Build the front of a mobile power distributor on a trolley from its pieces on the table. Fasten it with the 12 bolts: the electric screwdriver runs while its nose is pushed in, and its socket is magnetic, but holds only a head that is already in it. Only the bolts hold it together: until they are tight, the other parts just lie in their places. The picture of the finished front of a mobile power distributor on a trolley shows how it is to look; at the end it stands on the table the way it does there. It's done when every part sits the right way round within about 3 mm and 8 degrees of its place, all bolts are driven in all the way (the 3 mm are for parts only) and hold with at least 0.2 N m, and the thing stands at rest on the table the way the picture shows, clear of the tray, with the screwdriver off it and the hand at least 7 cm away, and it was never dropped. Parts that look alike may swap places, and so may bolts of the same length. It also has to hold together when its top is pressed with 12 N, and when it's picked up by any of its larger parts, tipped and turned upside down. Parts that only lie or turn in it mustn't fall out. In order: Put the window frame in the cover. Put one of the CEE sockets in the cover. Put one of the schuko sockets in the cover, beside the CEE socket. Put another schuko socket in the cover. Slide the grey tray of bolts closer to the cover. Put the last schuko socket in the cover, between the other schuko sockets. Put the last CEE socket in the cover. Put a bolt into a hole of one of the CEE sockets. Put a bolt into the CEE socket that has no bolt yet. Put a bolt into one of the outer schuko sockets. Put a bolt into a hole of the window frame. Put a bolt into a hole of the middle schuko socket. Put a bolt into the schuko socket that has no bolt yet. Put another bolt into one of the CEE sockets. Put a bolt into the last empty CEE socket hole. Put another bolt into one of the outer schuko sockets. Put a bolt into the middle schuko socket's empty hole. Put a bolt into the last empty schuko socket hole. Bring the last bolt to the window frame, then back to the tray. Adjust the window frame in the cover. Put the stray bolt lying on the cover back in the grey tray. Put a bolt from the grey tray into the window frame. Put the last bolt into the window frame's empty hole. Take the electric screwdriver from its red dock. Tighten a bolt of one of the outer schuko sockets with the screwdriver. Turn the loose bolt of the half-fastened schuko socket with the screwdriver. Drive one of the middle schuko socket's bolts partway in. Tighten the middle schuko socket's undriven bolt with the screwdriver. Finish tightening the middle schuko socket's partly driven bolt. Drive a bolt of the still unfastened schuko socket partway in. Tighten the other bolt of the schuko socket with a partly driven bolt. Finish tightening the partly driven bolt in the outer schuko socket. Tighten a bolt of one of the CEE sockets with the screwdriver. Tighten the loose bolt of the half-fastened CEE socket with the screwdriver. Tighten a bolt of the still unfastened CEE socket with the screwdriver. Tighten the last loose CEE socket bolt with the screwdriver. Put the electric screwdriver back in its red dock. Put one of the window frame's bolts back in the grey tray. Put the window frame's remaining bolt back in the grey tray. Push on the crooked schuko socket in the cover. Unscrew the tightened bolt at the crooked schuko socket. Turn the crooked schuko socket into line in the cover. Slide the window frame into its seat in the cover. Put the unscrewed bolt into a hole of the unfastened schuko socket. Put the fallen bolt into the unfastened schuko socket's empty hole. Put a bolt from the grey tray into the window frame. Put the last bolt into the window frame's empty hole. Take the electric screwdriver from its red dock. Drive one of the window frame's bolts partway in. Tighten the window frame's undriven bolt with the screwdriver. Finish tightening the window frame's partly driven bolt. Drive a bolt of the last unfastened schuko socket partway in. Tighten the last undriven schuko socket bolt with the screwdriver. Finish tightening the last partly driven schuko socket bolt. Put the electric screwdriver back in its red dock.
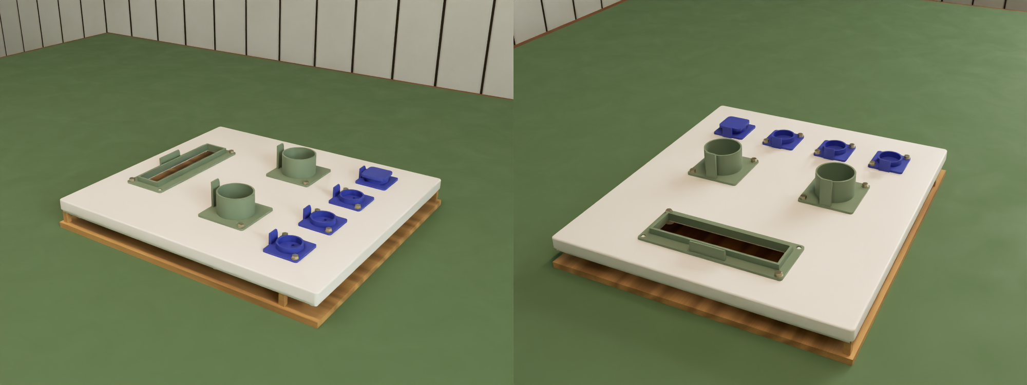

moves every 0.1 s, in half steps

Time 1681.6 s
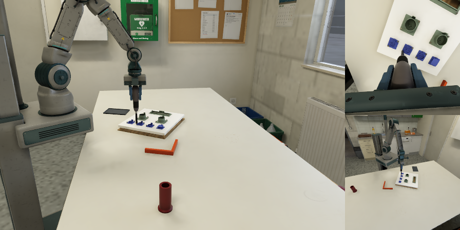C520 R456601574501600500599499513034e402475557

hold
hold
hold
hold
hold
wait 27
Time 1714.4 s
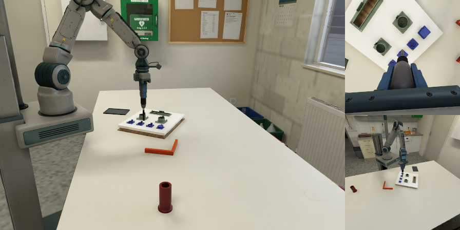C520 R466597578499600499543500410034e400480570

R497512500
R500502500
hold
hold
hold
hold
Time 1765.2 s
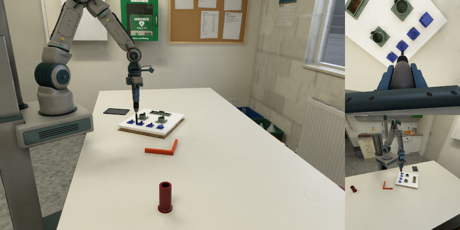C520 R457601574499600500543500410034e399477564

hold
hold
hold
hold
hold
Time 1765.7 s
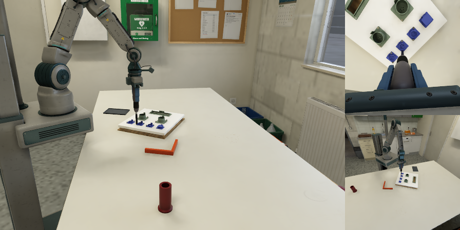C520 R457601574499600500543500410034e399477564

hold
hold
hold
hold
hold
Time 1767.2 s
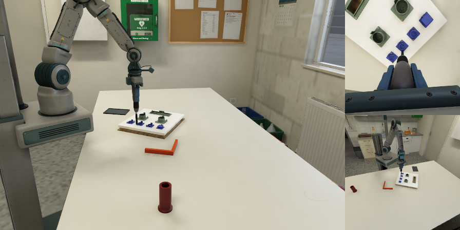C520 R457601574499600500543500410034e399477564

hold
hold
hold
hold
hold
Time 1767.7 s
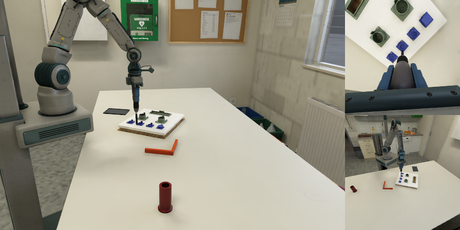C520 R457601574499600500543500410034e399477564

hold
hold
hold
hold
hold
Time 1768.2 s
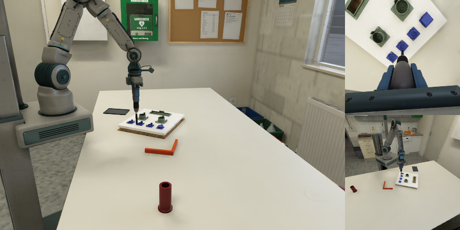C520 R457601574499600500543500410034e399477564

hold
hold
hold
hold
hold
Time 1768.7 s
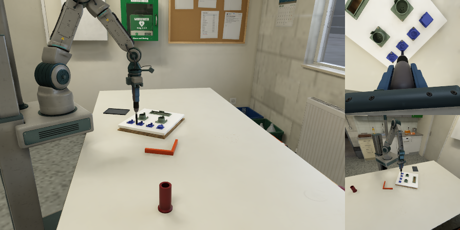C520 R457601574499600500543500410034e399477564

hold
hold
hold
hold
hold
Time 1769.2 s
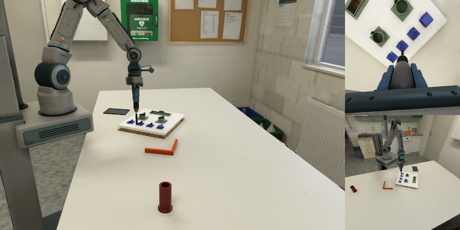C520 R457601574499600500543500410034e399477564

hold
hold
hold
R500504500
R500506500
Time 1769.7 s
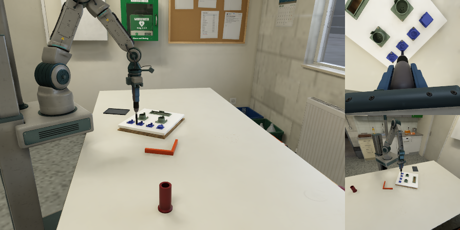C520 R457601574499600500543500410034e399477564

R499508499
hold
R497506500
hold
hold
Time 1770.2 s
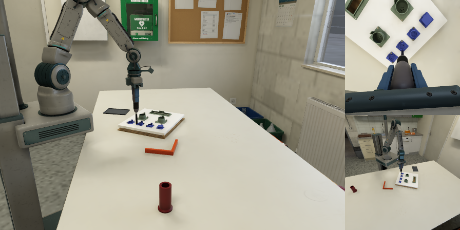C520 R456602574500600500543500410034e399477564

hold
hold
R500506500
hold
hold
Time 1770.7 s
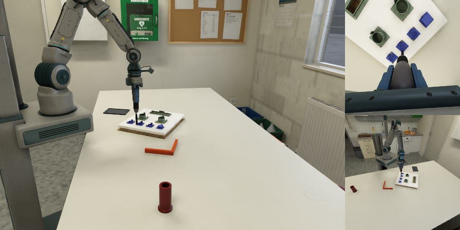C520 R456602574500600500543500410034e399477564

hold
R500506500
hold
hold
hold
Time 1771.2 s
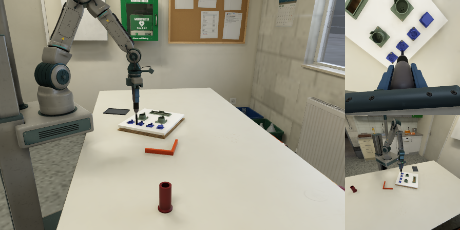C520 R456602574500600500543500410034e399477565

hold
hold
hold
hold
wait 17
R499502501
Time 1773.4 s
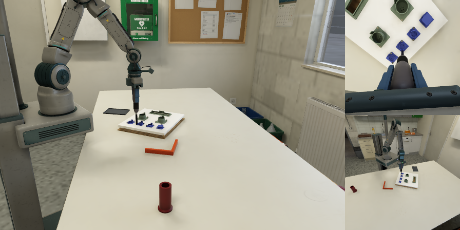C520 R456602574500600500543500410034e399477564

R497498503497500500500
R494496508493500498500
R491500517487500495500e475510534
R489502524483500491500
R486504526481500491500
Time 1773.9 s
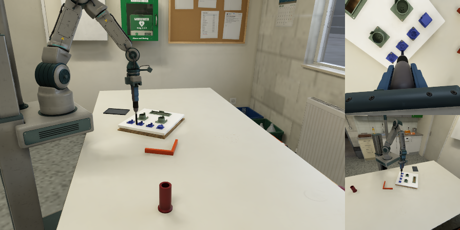C520 R455602577504599490543489410034e393478571

R486506526481500491500
R488506525482500492500
R488508525482500492500
R485508525481500491500
R486508524483498491500
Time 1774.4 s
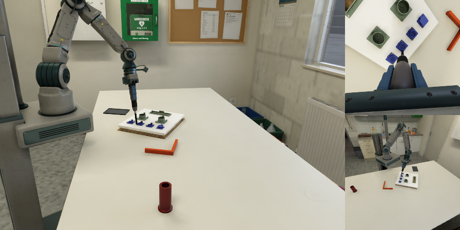C520 R452603583513595471540468414034e382486585

R489508521485500492500
R495506515490500495500
R495502510493500498500
R497496506496500498500
R499490501
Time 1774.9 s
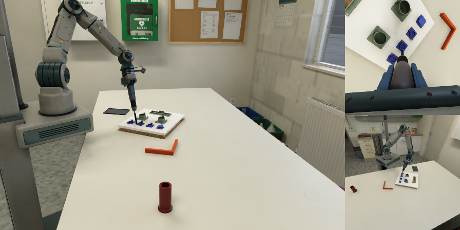C520 R450604587518591462539458418034e376492592

R500488500500500500500
hold
hold
hold
hold
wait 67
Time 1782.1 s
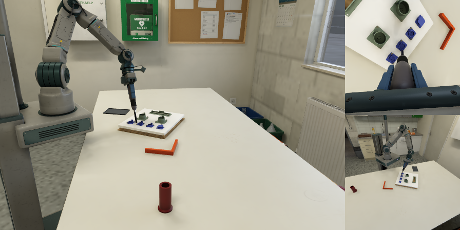C520 R450603587518591462539458418034e375491591

R499492499
R496484496503500500500
R491472490513500505500
R484462485524500511500
R475458476536500518500
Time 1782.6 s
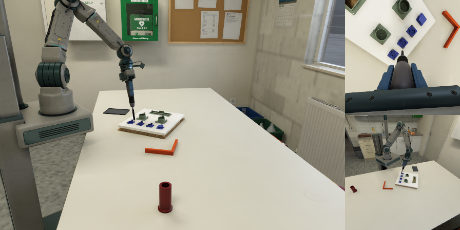C520 R448597585513595473541470414034e376484583

R470460471543500523500
R471466472540500520500
R478476479531500515500
R486486491517500509500
hold
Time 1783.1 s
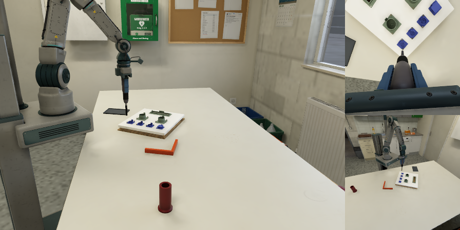C520 R442591579500600499543499410034e384470556

hold
R500500500500500500500
hold
R501498499
hold
hold
R500498500
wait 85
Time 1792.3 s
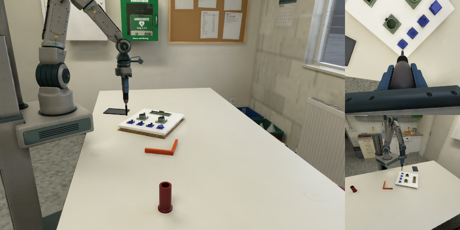C520 R442591579500600499543500410034e384470556

R500502500
R501512499
R500522497
R500532497
R500534497
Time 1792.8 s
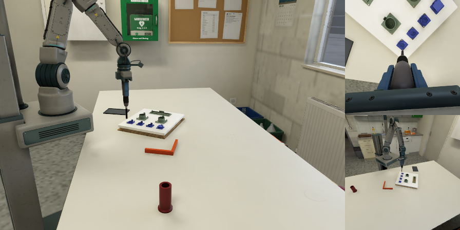C520 R442596579500600499543500410034e386472559

R501524499e509512524
R503512500
hold
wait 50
R499498499
hold
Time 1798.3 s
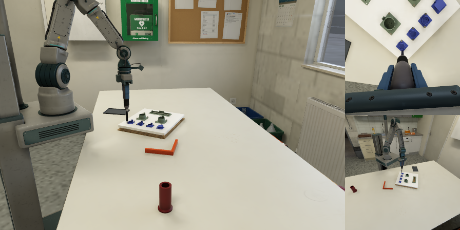C520 R443600579500600499543500410034e387474563

R499500499
R500502497
R500504497
R499504499501498501500
R499502499501480501500
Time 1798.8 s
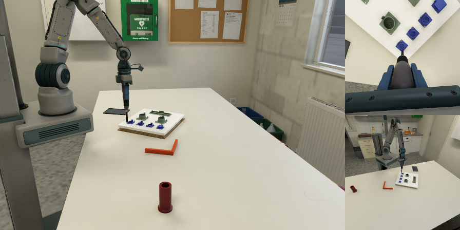C520 R443600579500600500543500410034e388474563

R499500499500456500500
R499500501500444500500
R499500501501442501500
R500498500501442501500
R499498499501442501500
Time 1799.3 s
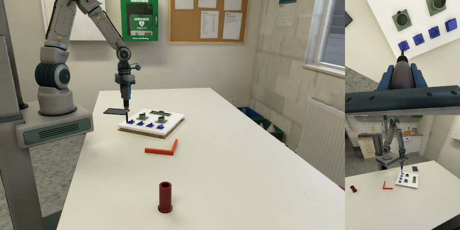C520 R442601579500600500579500439034e391473560

R500498500500444500500
R501498499500444500500
R500498500500442500500
R500498500500442500500
R500498500500442500500
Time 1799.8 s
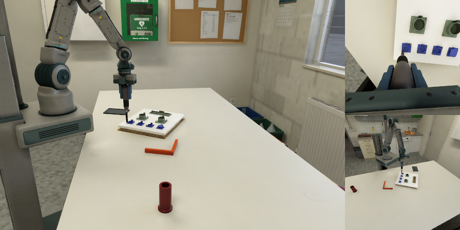C520 R442601579500600500598500481034e393472556

R500498500500446500500e502500496
R500498500500464500500
R499498501
R498498504
R498498504500500500500
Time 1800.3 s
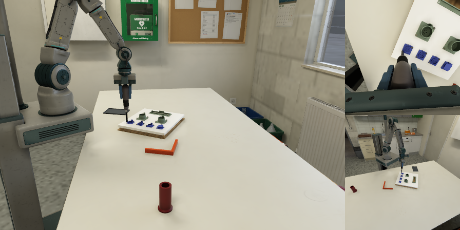C520 R442601579500600500599500513034e394472556

R499500501
hold
hold
R501500499
hold
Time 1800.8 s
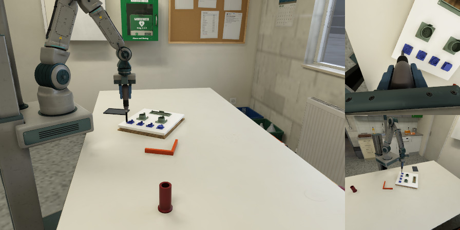C520 R442601579500600500599500513034e394472556

hold
hold
hold
hold
hold
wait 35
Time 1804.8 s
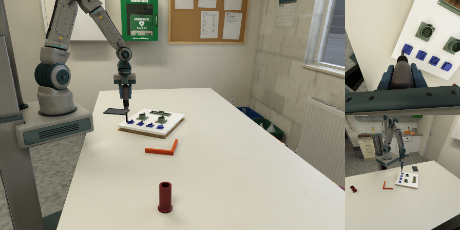C520 R442601579500600500599500513034e394472556

hold
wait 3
R501502499
R501506499
R500508500
R500508500
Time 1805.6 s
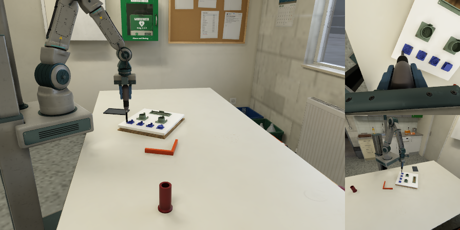C520 R442601579500600500599500513034e394472556

hold
R500506500
hold
hold
hold
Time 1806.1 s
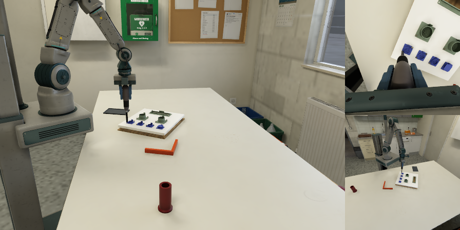C520 R442602579500600500599500513034e394472557

R497504500
hold
hold
hold
hold
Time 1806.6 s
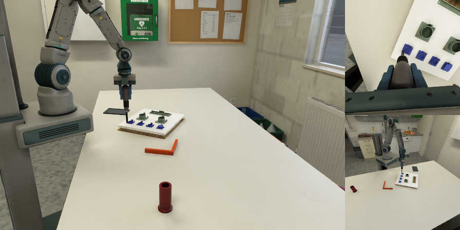C520 R442602579501600500599499513034e394472557

R499502499
R499498499
hold
hold
hold
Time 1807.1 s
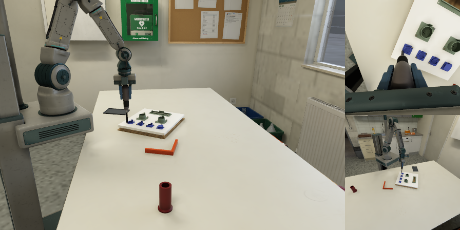C520 R442601579501600500599499513034e394472556

hold
hold
R500500500
hold
hold
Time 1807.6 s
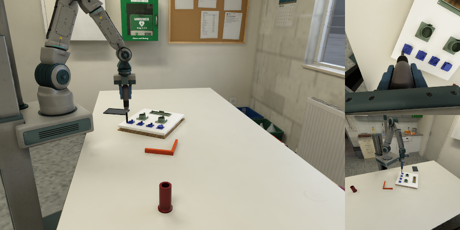C520 R442601579500600500599500513034e394472556

hold
hold
hold
hold
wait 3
R503500500500500503500
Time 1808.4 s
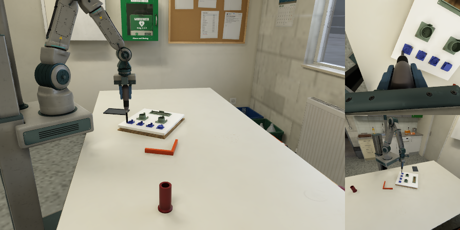C520 R442601579500600500599500513034e394472556

R508500500498500507500
R517500501498500513500
R523500501497500517500
R527502502496500520500
R528502504496500522500
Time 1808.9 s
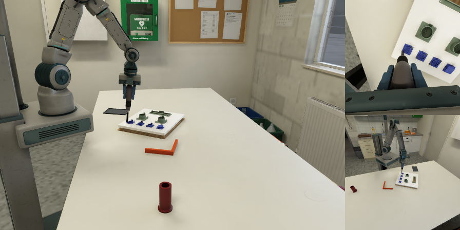C520 R446601580488599498598512513034e401475560

R528502504496500522500
R527504502496500522500
R527504502498500521500
R527504502498500521500
R524504502496500520500
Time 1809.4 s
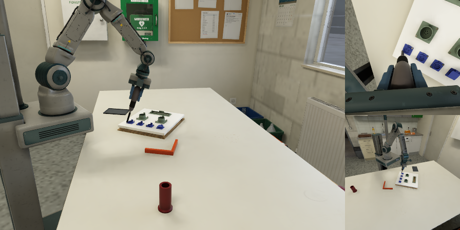C520 R452603581469595496594531512034e414484567

R518504502498500515500
R511502503498500510500
R507496502498500507500
R501490501
R500486500
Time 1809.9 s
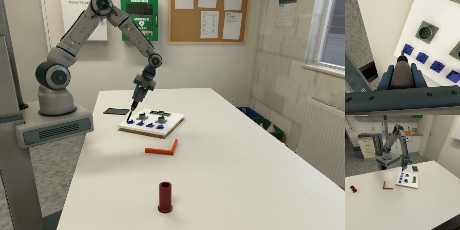C520 R456603581458591494590542511034e419488569

hold
hold
hold
hold
hold
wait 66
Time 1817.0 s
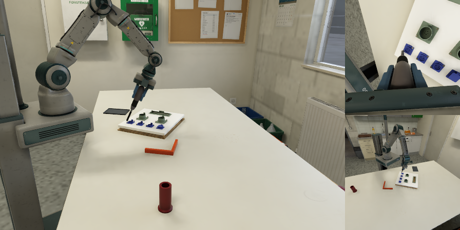C520 R456602581459591494590542512034e419488568

R500494500
R499488499
R499482499500508497500
R496476501500520494500
R494474505499534487500
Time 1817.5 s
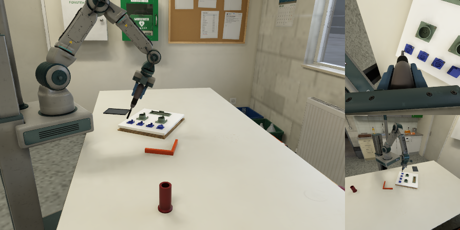C520 R456599581460592497591540506034e417485566

R493474507499548482500
R491478508495560477500
R490482507494568476500e437464482
R488484505491570476500
R489484502487572477500
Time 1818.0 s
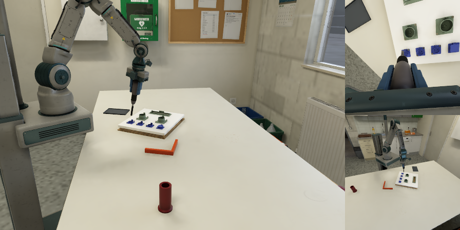C520 R453594583484598508584518449034e402476561

R492484500484568480500
R493486501484562482500
R493490501488550487500
R493492501492536491500
R496496498493522495500
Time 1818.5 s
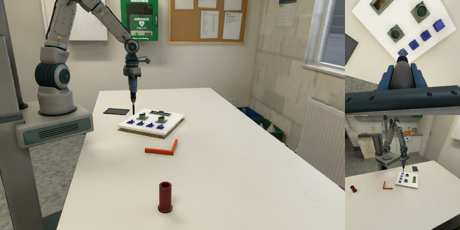C520 R452591583499600501554501416034e391473560

hold
R500498500
hold
hold
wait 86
R500500500
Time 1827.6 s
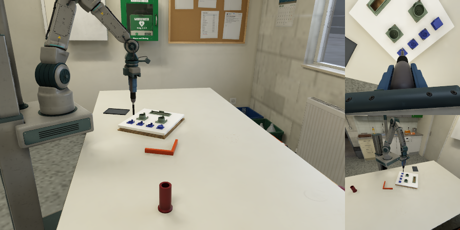C520 R452591583499600500553500415034e390473561

R499510501
R499520501
R499530501
R500534500501500499500
R500524500
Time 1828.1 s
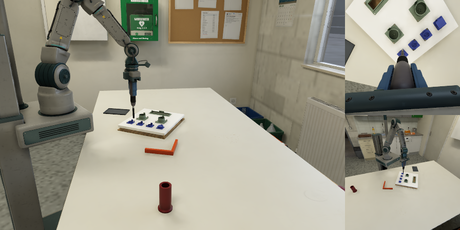C520 R451597583499600500553500415034e393475565

R500512500
hold
R500500500
hold
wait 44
R501500499
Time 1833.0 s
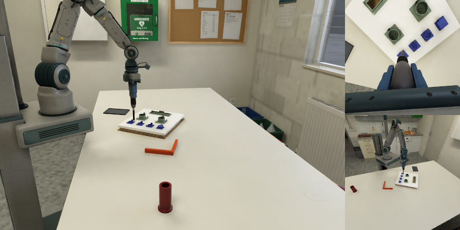C520 R451599583500600500553500415034e394476566

hold
R501502499
R499502499
R499504499
R499504499499488499500
